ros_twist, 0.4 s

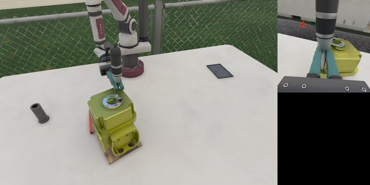R 413 -110 206, 97 18 -15, 19 -98 5, 10. Camera 866 -125 561, -74 15 -65, 22 97 -4

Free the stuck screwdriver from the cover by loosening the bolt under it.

twist: {linear: {x: 0.006, y: 0.001, z: 0.000}, angular: {x: 0.02, y: 0.00, z: 0.00}}
gripper: {position: 0.008}
